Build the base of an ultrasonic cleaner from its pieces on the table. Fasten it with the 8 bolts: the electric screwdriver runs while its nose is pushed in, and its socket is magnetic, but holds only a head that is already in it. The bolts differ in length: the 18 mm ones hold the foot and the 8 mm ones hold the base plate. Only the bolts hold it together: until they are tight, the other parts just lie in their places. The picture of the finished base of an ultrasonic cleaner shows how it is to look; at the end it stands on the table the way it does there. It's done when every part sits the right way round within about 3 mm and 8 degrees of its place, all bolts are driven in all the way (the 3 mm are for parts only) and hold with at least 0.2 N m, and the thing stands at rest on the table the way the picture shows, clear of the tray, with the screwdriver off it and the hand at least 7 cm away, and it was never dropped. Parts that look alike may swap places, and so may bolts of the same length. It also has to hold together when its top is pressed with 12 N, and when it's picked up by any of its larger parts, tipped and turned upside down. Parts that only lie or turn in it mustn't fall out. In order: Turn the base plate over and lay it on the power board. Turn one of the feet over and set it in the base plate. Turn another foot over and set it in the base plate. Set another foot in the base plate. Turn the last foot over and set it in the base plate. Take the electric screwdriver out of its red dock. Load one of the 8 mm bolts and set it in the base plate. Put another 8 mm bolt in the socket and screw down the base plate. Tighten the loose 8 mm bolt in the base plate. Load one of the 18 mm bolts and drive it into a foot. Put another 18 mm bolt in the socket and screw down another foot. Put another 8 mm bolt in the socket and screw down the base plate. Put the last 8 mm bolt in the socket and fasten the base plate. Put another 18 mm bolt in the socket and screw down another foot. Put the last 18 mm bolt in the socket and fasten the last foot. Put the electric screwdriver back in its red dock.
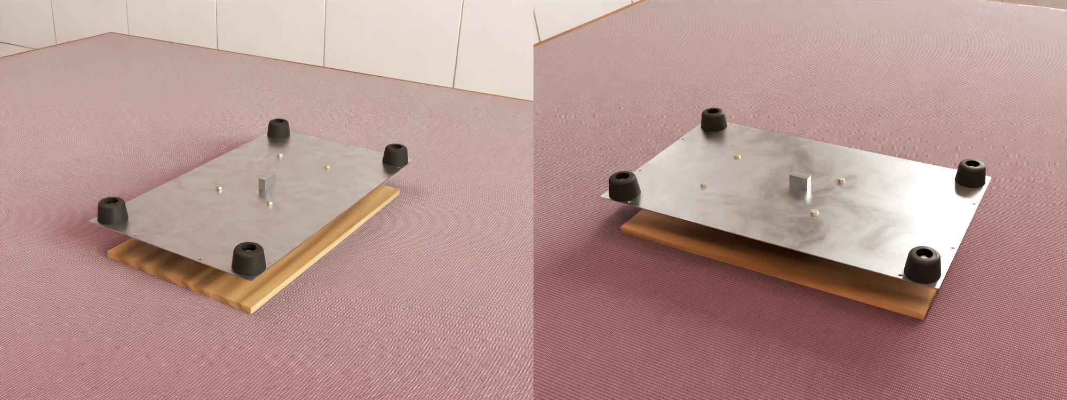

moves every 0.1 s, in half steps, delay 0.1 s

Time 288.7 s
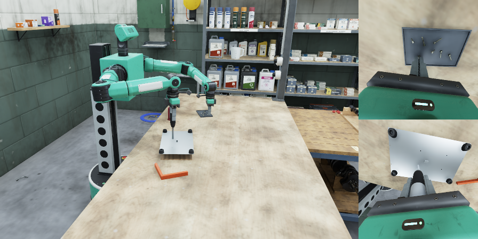C520 R489638625499600501532501405031e401590597 L556678758499600500497500600002e514605840

hold
hold
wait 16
L498496502
L498490502
R500488502 L494482497498500502500
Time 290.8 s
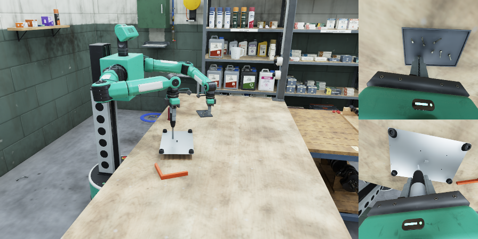C520 R489638625499600500532501405031e401590597 L556678759499600500497500600002e514605840

R500462502 L489472489497498506500
R499438506 L476466475497496510500
R499432514 L462466456496494518500
R498444522 L450472442493494523500
R501456530 L439474427491492529500
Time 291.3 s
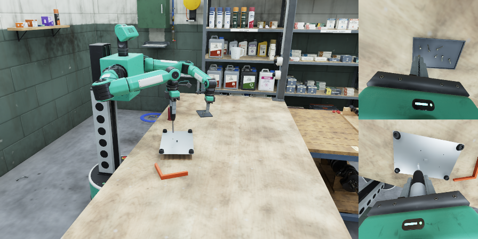C520 R490627626500600499531500405031e402589597 L550671751489599497493502600002e514603837

R500466540 L434474423490490533500
R499472544e524486505 L434476423492488535500
R499476544 L436478423490488535500
R499476548 L436476423490490533500
R499476550 L438476421490490533500e496520441
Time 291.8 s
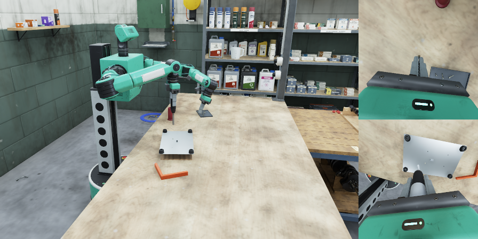C520 R490620637500600499532500405031e407586598 L533665730460591487482507598002e515608823

R499478550 L436478419490490533500
R499478550 L438476419490490533500
R498474552 L436474421490490533500
R500472552 L438470421488488535500
R501474550 L438470423488488535500
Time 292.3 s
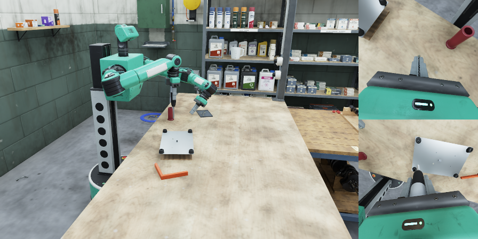C520 R490614650500600499532500405031e414583600 L517658707436573475471507595002e514614808

R501476548e531482511 L438472423490488533500
R499478548 L438472421490490533500
R497478548 L438472419490490533500
R497478548 L440472417490488533500e472526439
R497482544 L442474423491488531500
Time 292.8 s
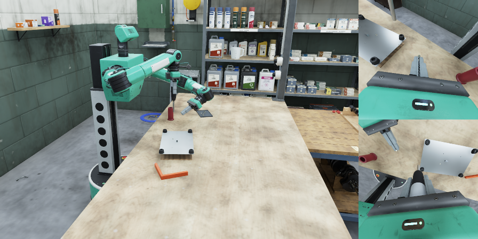C520 R490609662500600499531500405031e422578603 L501651685420547463460504591002e509623794

R496488538 L447476434491490529500
R497498528 L455482447493492523500
R496506518 L472484465496496516500
R497510510 L484490482497496508500
R498508504 L492494495498498504500
